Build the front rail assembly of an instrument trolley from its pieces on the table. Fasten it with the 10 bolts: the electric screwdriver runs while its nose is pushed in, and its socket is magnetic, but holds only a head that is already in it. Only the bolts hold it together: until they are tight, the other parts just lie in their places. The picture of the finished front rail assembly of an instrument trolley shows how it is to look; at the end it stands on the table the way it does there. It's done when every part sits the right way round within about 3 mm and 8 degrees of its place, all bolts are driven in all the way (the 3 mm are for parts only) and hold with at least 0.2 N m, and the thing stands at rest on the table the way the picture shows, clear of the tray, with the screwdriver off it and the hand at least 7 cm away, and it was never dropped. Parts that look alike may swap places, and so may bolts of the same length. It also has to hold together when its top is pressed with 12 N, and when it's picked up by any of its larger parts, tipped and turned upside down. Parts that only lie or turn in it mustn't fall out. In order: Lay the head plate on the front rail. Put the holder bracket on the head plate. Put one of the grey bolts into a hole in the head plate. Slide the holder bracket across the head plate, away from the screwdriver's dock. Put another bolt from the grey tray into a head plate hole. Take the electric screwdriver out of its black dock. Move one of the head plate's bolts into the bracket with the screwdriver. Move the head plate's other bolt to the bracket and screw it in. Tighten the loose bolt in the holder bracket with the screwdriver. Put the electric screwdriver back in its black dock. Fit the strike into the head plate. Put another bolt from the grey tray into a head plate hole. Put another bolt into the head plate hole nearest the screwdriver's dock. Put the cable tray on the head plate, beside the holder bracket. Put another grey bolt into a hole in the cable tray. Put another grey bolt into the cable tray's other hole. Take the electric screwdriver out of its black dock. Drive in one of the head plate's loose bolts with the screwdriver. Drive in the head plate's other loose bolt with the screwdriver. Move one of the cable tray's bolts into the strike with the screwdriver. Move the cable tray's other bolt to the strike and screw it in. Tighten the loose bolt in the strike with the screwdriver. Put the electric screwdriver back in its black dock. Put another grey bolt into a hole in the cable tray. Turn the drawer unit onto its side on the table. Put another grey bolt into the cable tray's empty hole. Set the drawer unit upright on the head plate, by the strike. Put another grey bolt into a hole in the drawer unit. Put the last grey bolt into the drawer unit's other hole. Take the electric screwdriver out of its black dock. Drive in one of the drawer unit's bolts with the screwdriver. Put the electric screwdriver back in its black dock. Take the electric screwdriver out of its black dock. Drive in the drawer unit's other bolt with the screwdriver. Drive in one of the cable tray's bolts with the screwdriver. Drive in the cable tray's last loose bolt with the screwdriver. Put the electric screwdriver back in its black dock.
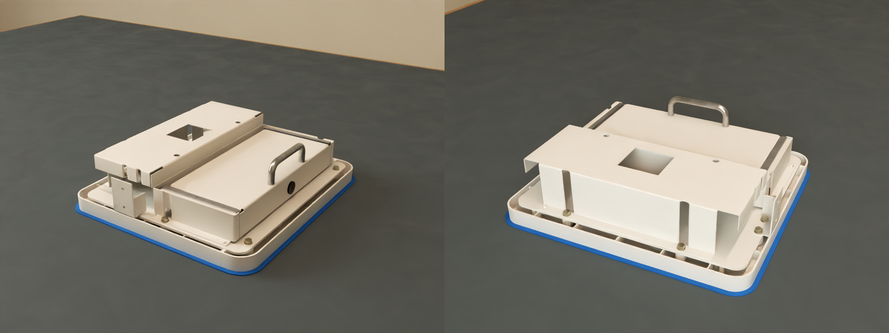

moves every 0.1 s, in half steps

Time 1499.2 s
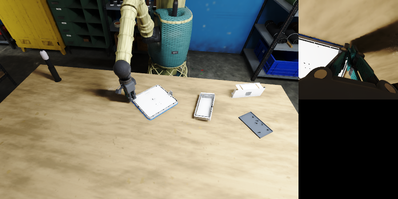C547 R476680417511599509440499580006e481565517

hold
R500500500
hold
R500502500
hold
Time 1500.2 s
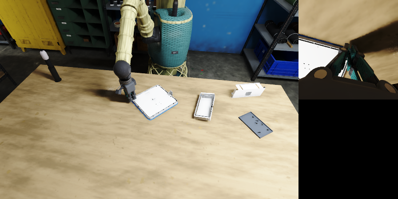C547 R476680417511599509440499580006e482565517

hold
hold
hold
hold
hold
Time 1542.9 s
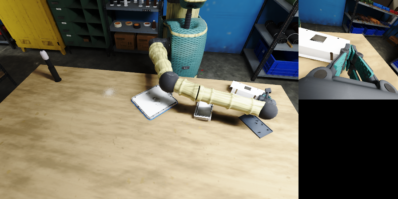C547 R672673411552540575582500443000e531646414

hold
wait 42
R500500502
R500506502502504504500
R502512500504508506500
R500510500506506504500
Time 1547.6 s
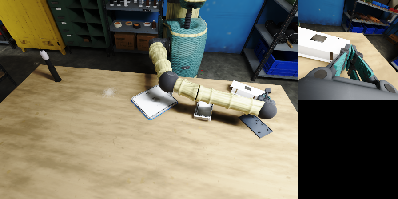C547 R673674411553541574581502441000e531646414

R500510500504504504500
R500508500
R500506500
R500506500
R500504500
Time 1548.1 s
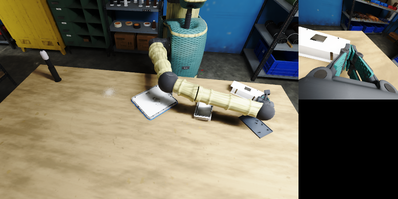C547 R673676411554541574580504440000e530646414

R502502500
hold
R500500500
hold
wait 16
R500500500500500500514
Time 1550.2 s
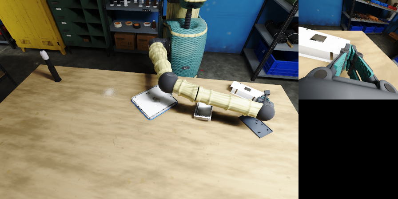C547 R673677411554540574580504440000e530647414

hold
R500500500500502500506
hold
R498500500500500500500
R500500500
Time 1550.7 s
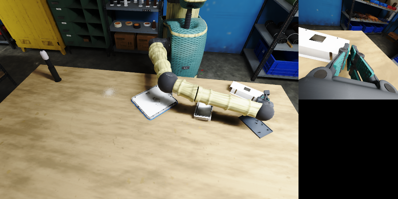C547 R672677411554540573579504439006e530647414

hold
hold
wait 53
R496498500
R492496494
R490494490
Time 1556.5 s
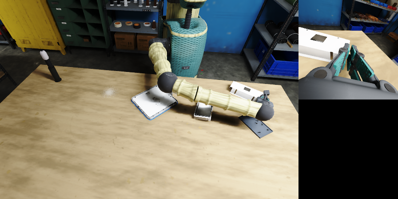C547 R672676410554540574579504439006e529647414

R493494488
R491490484
R485482479
R481470477500500502504
R483454477500502506500e498476504
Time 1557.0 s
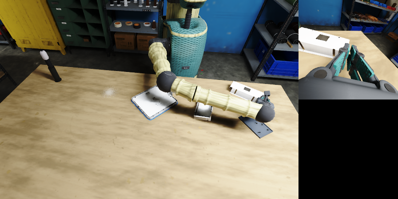C547 R668672405554541574579505439006e528645414

R485450473497504514509
R485466469495506524500
R488480467495508532506
R488486467494510536500
R483488469494512536506
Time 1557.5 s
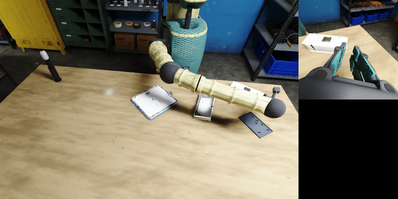C547 R664664397548555568572520434022e532631417

R481490471492512536500
R483494473492512536507
R483496473492514534500
R483498475490514534506
R483500479490516534500
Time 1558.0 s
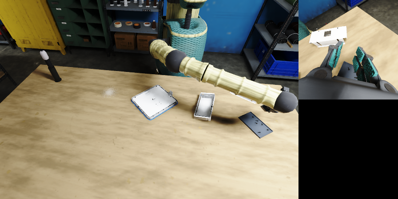C547 R659663389535573559554536424045e540618423

R487500483491518532506
R487502487489518531500
R488502491489518531507
R492502500489520529500e519464523
R496506504487522527506
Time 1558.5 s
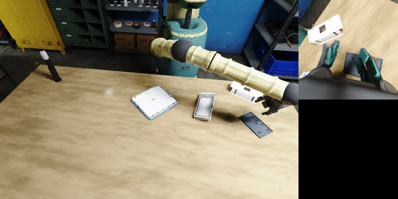C547 R656663386521586546528540413059e546607429

R498506510487524525500
R503506518487526523507
R507508530485526521500
R506508538485526521507
R510508545485528519500
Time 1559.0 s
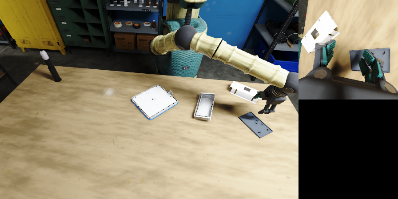C547 R657666392510595530497531405084e550594439

R512508551485530515503
R509506558485530513500
R507502568485532513500
R506504578485532511500e515432569
R506504584484532509500
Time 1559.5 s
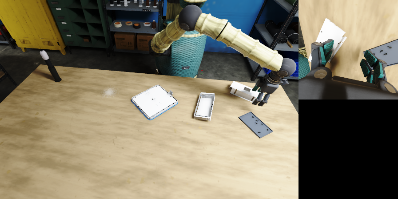C547 R659668409504599514466515407087e554576455

R502500586486532509500
R500496584486532507504
R496496578488530505500e516448583
R493500562490524506497e502468548
R496514534e496494508
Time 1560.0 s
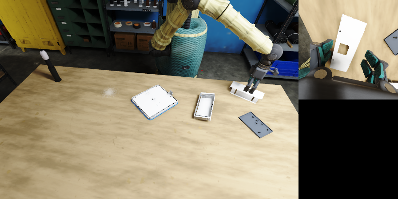C547 R658668430500600500440500420088e559561476

R502520510500504500500
R502514502
R502502502500500500500
hold
hold
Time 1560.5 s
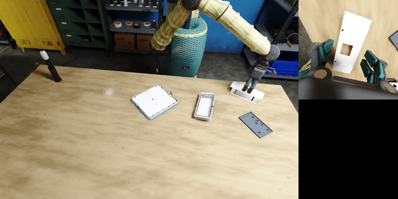C547 R658671432499600500439499421088e559562476

hold
hold
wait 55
R500504500
R500512502
R500520502
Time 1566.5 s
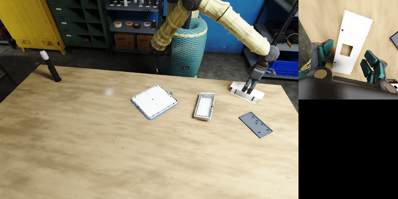C547 R658673432499600500439499421088e559562476

R500524502e501508488
R500522502
R500516500
R502510500
hold
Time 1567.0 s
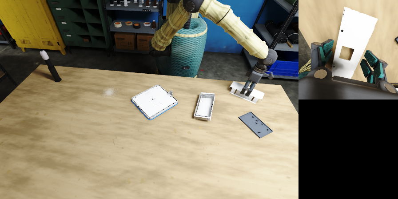C547 R659677432499600500439499421088e560564474

R500502500
R500500502500500500474
hold
hold
R500502500
hold
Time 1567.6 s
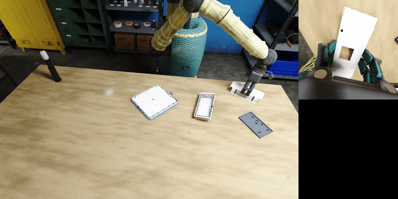C547 R659677432499600500439499421072e560564474

hold
hold
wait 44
R500492500
R498478500500498500500
R478462497496494498500
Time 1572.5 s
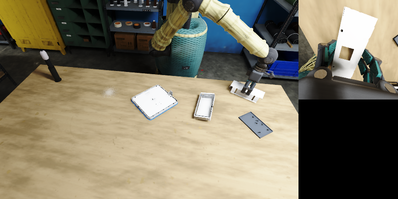C547 R658674432499600499440499420072e560563474

R450452494490488496500
R426444495486484493500
R418444496484480493500
R410452496482478493500
R404466496482476495500e394466533
